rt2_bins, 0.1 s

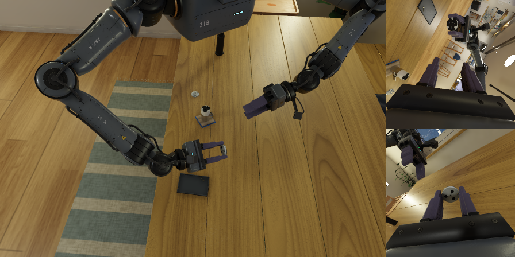R 422 -188 177, 16 97 -17, 90 -21 -38, 36. L 369 -54 247, -13 -92 -36, 16 -38 91, 48. Base. Camera 765 -474 918, -51 27 -81, 47 88 0

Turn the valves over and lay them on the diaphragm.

0 116 135 135 150 116 127 176 127 118 125 126 129 128 124 128 128 128
